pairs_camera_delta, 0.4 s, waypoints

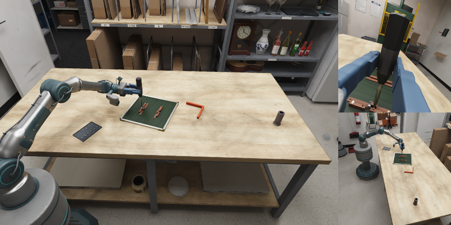R -191 -133 1349, 97 13 -18, -22 61 -76, 33. Base. Camera 926, 1 -77 -63

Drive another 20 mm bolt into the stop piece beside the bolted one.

position x=+0 y=+2 z=+2 rotation rx=+0.1 ry=+0.1 rz=+0.0 grip=-32 | base forward=+0 left=+0 turn_left=+0.0
